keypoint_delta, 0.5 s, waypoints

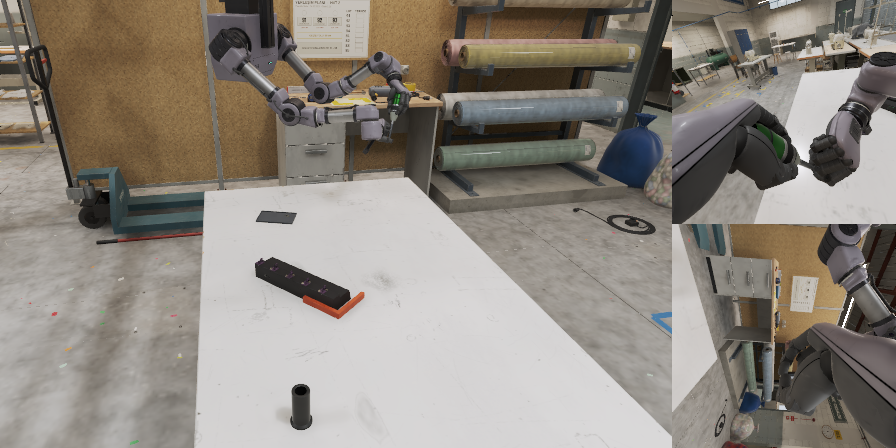R 234 560 1900, 73 50 46, -39 -24 89, 0, tips 15 40 108, 21 51 110, 5 44 66, -12 41 59, -27 39 53. L 251 453 1944, -25 90 -37, -68 11 73, 27, tips 14 -25 124, 22 -67 125, 5 -67 125, -12 -43 56, -28 -40 51. Base. Camera 831, 1 45 89, 100 -2 0

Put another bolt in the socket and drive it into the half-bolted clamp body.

R500500500502500496499498504t501504498i500496496m500500500r500500499l500500500 L500497500512498489491501511t503470490i500516495m499515493r500501500l500501501 B500500500
